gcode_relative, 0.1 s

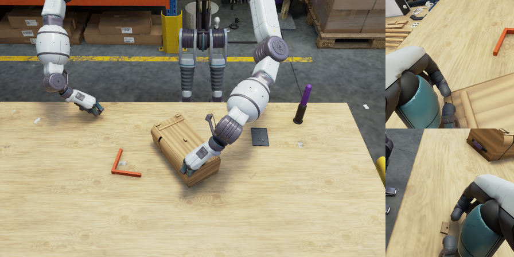R 406 -569 19, -21 4 -98, 32 95 -3, 17, tips 24 33 133, 25 85 135, 9 55 93. L 830 -62 114, -19 -10 -98, -64 77 5, 5, tips 24 -39 133, 27 -74 136, 8 -54 91. Base. Camera 1673 -76 1260, -68 1 -73, 1 100 1

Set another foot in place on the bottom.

T1 G91 G1 X0.0 Y0.0 Z0.0 A0.0 B0.0 C0.0 S16.9
T2 G91 G1 X0.0 Y0.0 Z-0.5 A0.0 B0.0 C0.0 S3.0
